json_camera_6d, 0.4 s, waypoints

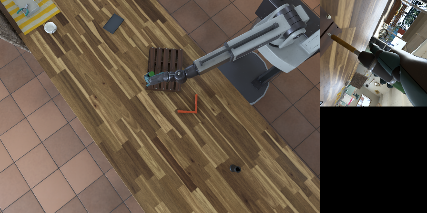R -88 -210 1325, -68 -61 41, -68 74 -3, 0, tips 65 96 78, 21 43 87, 5 34 82, -11 34 77, -28 41 73. Base. Camera 1434, -2 -21 -98
{"arm": {"position": [-0.088, -0.210, 1.325], "rotation": [0.279, 0.295, 0.914, -0.676, 0.736, -0.031], "gripper": 0.000, "thumb": [0.065, 0.096, 0.078], "index": [0.021, 0.043, 0.087], "middle": [0.005, 0.034, 0.082], "ring": [-0.011, 0.034, 0.077], "little": [-0.028, 0.041, 0.073]}, "base": [0.000, 0.000, 0.000]}

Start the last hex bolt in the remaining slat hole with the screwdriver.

{"arm": {"position": [-0.107, -0.188, 1.314], "rotation": [0.287, 0.278, 0.917, -0.635, 0.772, -0.035], "gripper": 0.000, "thumb": [0.065, 0.095, 0.079], "index": [0.021, 0.040, 0.081], "middle": [0.005, 0.034, 0.074], "ring": [-0.011, 0.034, 0.072], "little": [-0.027, 0.041, 0.072]}, "base": [0.000, 0.000, 0.000]}
